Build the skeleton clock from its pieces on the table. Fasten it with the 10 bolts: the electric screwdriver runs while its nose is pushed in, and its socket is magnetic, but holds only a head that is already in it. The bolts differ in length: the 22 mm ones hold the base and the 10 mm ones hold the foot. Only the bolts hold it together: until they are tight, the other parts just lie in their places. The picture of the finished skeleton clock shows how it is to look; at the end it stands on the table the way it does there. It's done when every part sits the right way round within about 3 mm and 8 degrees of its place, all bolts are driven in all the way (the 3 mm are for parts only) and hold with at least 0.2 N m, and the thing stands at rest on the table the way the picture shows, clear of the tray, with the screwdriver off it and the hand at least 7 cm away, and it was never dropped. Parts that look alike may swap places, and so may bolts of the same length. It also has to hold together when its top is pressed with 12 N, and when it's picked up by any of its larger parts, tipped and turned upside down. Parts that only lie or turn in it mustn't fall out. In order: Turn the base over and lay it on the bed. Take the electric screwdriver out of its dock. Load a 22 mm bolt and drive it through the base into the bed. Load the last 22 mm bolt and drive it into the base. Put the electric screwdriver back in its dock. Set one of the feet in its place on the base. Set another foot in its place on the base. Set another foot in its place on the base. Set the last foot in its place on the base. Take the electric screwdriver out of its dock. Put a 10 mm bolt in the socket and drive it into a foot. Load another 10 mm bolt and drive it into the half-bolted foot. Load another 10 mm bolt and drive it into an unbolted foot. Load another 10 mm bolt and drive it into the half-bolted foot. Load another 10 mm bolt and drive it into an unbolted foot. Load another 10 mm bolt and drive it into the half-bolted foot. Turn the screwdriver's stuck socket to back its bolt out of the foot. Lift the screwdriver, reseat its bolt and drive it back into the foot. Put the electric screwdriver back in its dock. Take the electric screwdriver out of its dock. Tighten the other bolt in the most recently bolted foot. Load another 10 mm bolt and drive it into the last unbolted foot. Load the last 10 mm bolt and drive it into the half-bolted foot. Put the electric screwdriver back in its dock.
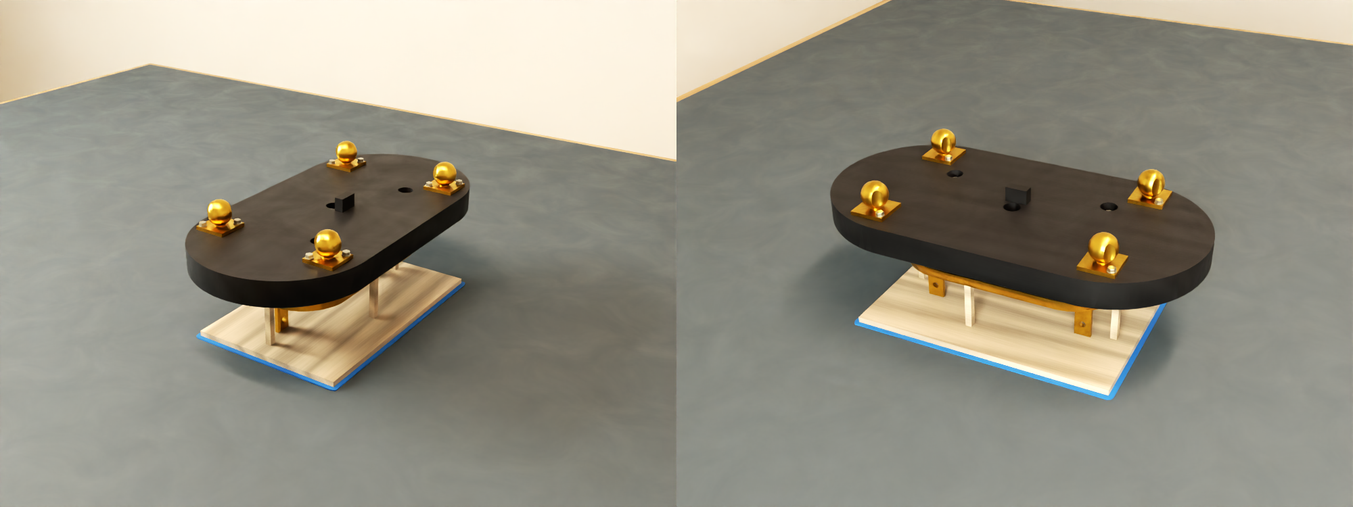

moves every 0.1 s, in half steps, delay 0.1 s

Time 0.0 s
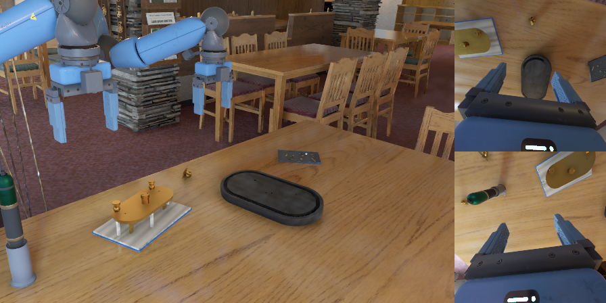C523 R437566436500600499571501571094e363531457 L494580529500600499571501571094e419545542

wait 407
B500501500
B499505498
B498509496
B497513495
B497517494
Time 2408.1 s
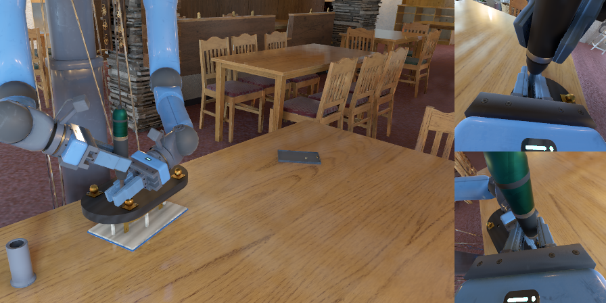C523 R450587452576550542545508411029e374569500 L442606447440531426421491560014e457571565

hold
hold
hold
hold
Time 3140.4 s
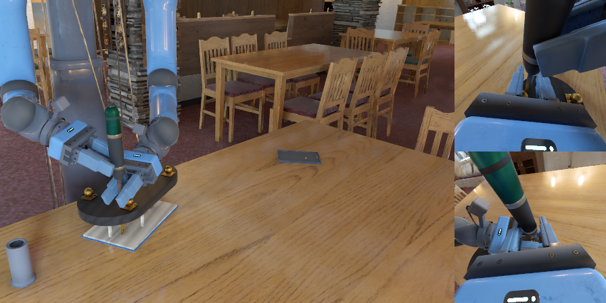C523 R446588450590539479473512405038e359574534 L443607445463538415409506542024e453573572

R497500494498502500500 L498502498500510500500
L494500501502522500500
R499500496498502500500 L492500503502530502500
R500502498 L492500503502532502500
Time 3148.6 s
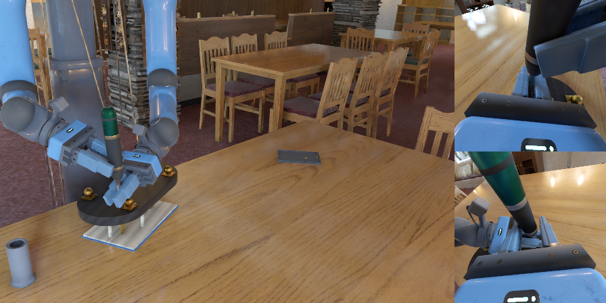C523 R446589450590539479472513405038e359574534 L443607444462537415410505542014e453572572

hold
hold
hold
hold
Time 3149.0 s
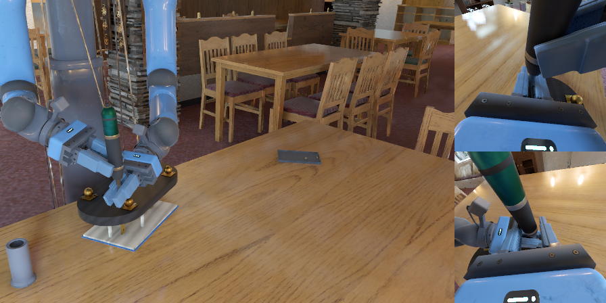C523 R446589450590539479472513405038e359574534 L443607444462538415410505542014e453572572

L503502504
hold
hold
hold
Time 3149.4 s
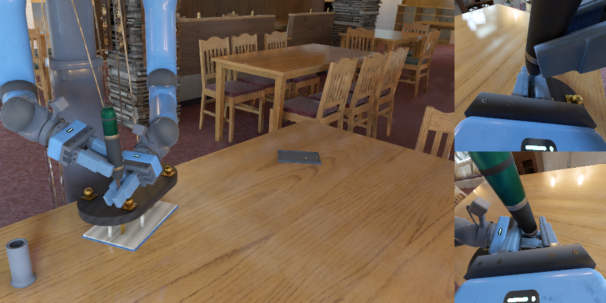C523 R446589450590539479472513405038e359574534 L443607444462538415410505542014e453572572

L503502504499500496514
R500500498 L503502504499500496510
hold
R500500498498502500500
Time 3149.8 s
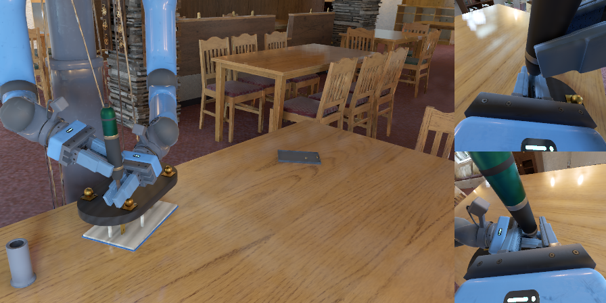C523 R446588450590539479472512405038e359574534 L443607444463538415410506542016e453572572

L500500502500504498500
R500500500 L496500501502516500500
R500500500500500500500 L492500501502528502500
L492500503502532502500
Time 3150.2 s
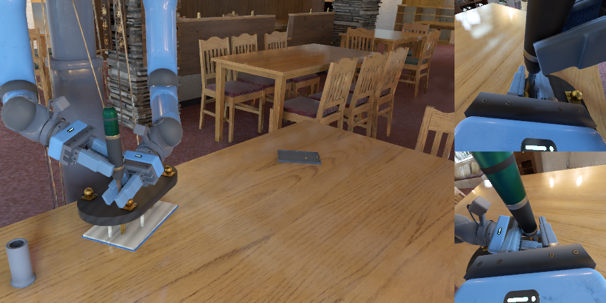C523 R446588450590539478471511405037e359574535 L442607445456539419413506550024e454572571

R500500500498500500500 L493500505502532502500
L493500507502532502500
L493500507502532502500
L493500507504532501500
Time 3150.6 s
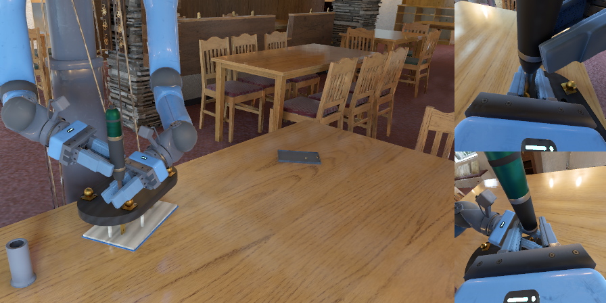C523 R446588450589538477471510405037e359574535 L441607446437539432428504569024e457570563

L493500507504532501500
L493500507502532500500
L493500509502532500500
R500500502 L493498509502532502500
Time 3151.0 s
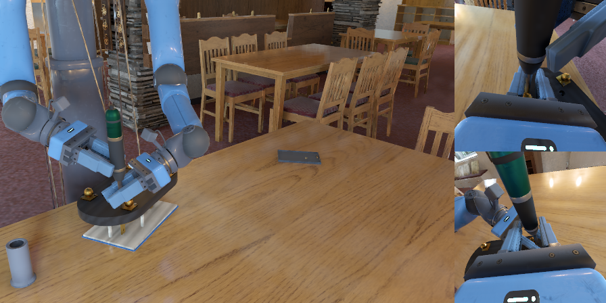C523 R446589450589539477471511405037e359574535 L440607448423539450447503585024e462566552

L495498509502528502500
hold
hold
hold
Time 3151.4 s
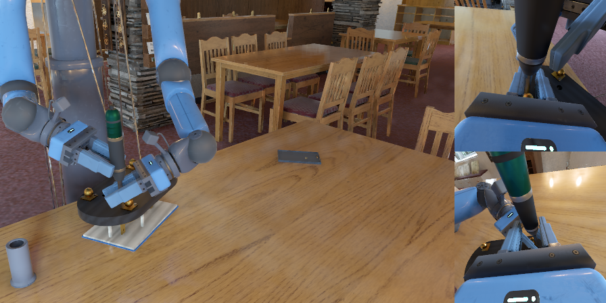C523 R446589450589539477471511405037e359574535 L439607449416539463460501592024e465560543

L498500502500500500476
hold
hold
hold
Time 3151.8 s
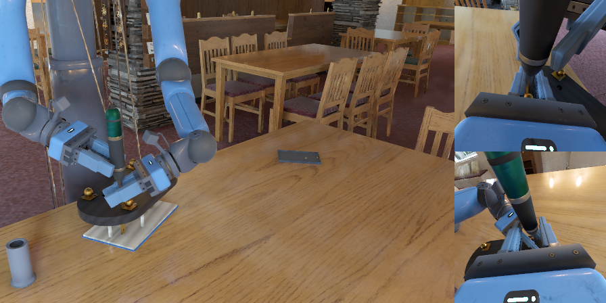C523 R446589450589539477471511405037e359574535 L439607448416539463460501592015e465560542

L497500505500500498500
hold
hold
hold
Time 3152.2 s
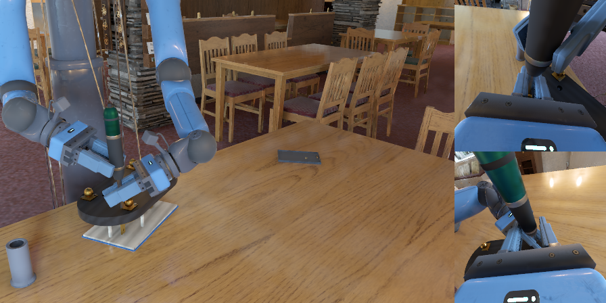C523 R446589450589539478472511405037e359574535 L439607448416539464461500592014e465560542

hold
hold
hold
hold
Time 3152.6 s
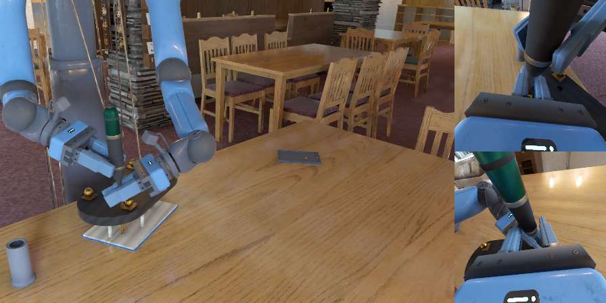C523 R446589450589539478472511405037e359574535 L439607448416539463460501592014e465560542

R498498500
hold
R498498498 L501500504498494498500
R495498497504500499500 L503502504498488498500
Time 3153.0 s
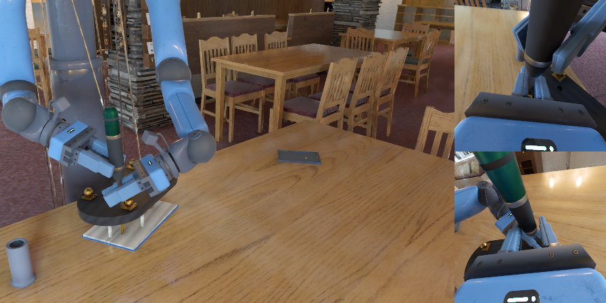C523 R446589450590539478472511405037e359574535 L439607448416539463460501592014e465559542

R496498499502500500500 L502502502498484498500
R498496500498502500500 L504502501496484499500
R500496502496502501500 L504500501496482499500
L504500501498482498500
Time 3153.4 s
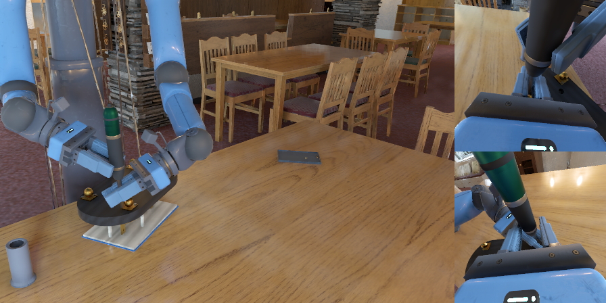C523 R446589450589539478472511405037e359574535 L439607447420539454450501587014e464563547

L502500502497484496500
R497498496502500500500 L503500504497484496500
R497498496504500499500 L505500503498482498500
R497498494504502497500 L505500503498484498500
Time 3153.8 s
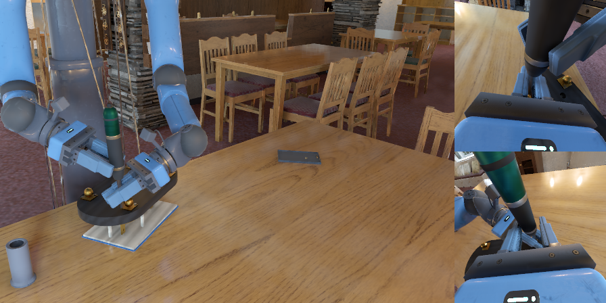C523 R446589450590539478472511405038e359574535 L440607446427540444440502580014e461566553

R497498496 L505500503495484497500
R500498500500502500500 L505500503495482497500
R500498502498502502500 L504498501495482497500
R500498502496502503500 L502498502495484497500
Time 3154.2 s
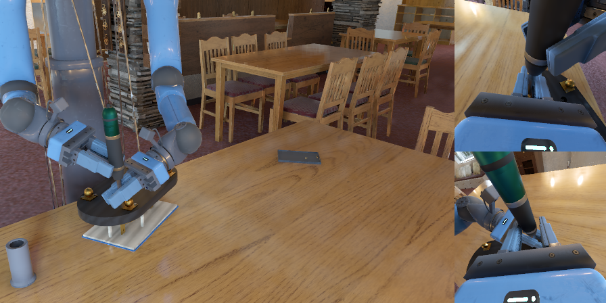C523 R446589450590539478472512405037e359574534 L440607446435540436431503572014e459568558

R500498500498500500500 L502498502495484497500
R500498498502500498500 L504498501495482497500
R497498494504500497500 L504498501497484496500
R497498492506502499500 L504498501497484496500
